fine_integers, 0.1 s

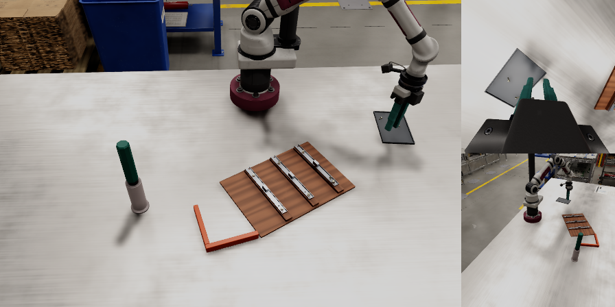R 231 393 817, 7 -8 -99, 51 -86 10, 21. Camera 1082 -115 1591, -70 2 -72, 3 100 0
23140,39331,81719,29409,8095,673,2104

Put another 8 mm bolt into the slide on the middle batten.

20015,42505,81124,29035,10946,173,2104
